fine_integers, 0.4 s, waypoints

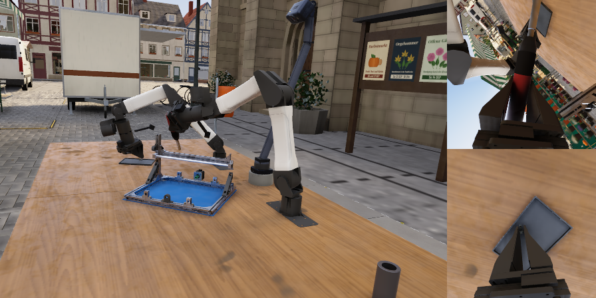R 405 -434 27, -27 -13 -95, -44 90 0, 10. L 319 -183 203, 55 -80 -24, 54 56 -63, 31. Camera 655 1112 408, -39 -90 -21, -92 39 5
40463,-43381,2698,6458,-27625,987,1043,31892,-18330,20332,2587,19601,-11569,3097

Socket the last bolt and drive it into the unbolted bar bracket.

40473,-43494,1741,6366,-27640,948,1043,31892,-18328,20328,2584,19592,-11573,2097
